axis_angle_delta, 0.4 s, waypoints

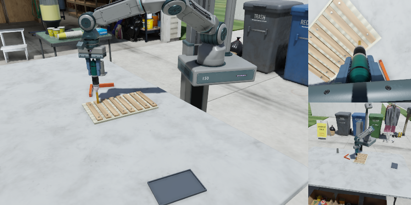R 192 -613 171, 0 0 -100, -35 -94 0, 30. Base. Camera 1304 -560 556, -88 17 -44, 20 98 0

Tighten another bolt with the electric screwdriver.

position: -0.9 2.3 -0.3; rotation: -0.92 -0.38 -0.06 8.9; gripper: 0.0
base: 0.0 0.0 0.0
